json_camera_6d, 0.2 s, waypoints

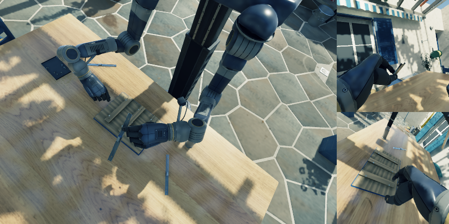R -317 -82 843, -10 36 93, 70 68 -19, 35, tips 15 12 124, 15 80 125, 6 44 74, -10 40 66, -21 39 59. L -141 58 575, -91 2 40, 40 -6 91, 0, tips 16 -41 124, 16 -53 125, 6 -45 63, -10 -43 56, -22 -42 51. Base. Camera 907, 17 -42 -89
{"right": {"position": [-0.317, -0.082, 0.843], "rotation": [0.704, -0.633, 0.321, 0.703, 0.685, -0.192], "gripper": 0.035, "thumb": [0.015, 0.012, 0.124], "index": [0.015, 0.080, 0.125], "middle": [0.006, 0.044, 0.074], "ring": [-0.010, 0.040, 0.066], "little": [-0.021, 0.039, 0.059]}, "left": {"position": [-0.141, 0.058, 0.575], "rotation": [-0.037, -0.998, -0.044, 0.403, -0.056, 0.913], "gripper": 0.000, "thumb": [0.016, -0.041, 0.124], "index": [0.016, -0.053, 0.125], "middle": [0.006, -0.045, 0.063], "ring": [-0.010, -0.043, 0.056], "little": [-0.022, -0.042, 0.051]}, "base": [0.000, 0.000, 0.000]}

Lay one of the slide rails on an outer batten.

{"right": {"position": [-0.338, -0.088, 0.802], "rotation": [0.702, -0.660, 0.267, 0.710, 0.678, -0.190], "gripper": 0.021, "thumb": [0.015, 0.022, 0.124], "index": [0.015, 0.068, 0.125], "middle": [0.006, 0.043, 0.074], "ring": [-0.010, 0.040, 0.066], "little": [-0.021, 0.039, 0.059]}, "left": {"position": [-0.174, 0.027, 0.594], "rotation": [0.079, -0.997, -0.020, 0.308, 0.006, 0.951], "gripper": 0.000, "thumb": [0.017, -0.050, 0.121], "index": [0.017, -0.045, 0.122], "middle": [0.006, -0.045, 0.063], "ring": [-0.010, -0.043, 0.056], "little": [-0.021, -0.041, 0.051]}, "base": [0.000, 0.000, 0.000]}
